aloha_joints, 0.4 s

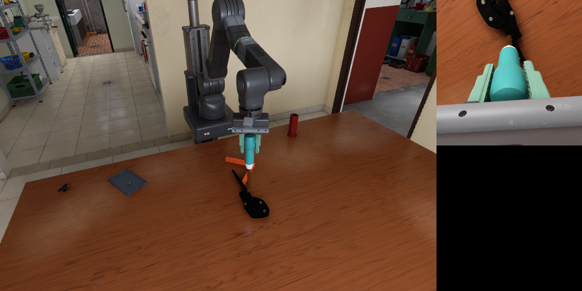R joints 0 44 60 0 76 25, 663 -63 224, -1 1 -100, -43 -90 0, 37. Torso joints 420. Base. Camera 1305 -374 703, -80 25 -55, 33 94 -4
[-0.002, 0.771, 1.041, 0.007, 1.329, 0.440, 0.34, 0.420, 0.000, 0.000, 0.000]

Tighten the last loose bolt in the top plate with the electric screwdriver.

[-0.001, 0.766, 1.047, 0.005, 1.331, 0.443, 0.01, 0.420, 0.000, 0.000, 0.000]
